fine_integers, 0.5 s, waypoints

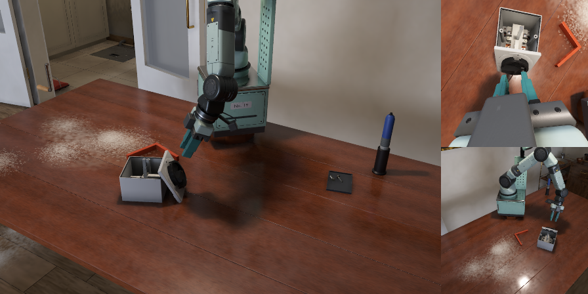R 232 367 159, 42 -17 -89, -3 -98 17, 29. Camera 419 1519 820, -21 -85 -49, -97 24 1
23225,36721,15863,28964,180,6349,2930

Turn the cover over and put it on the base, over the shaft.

20957,37477,13689,24341,7698,8279,2929
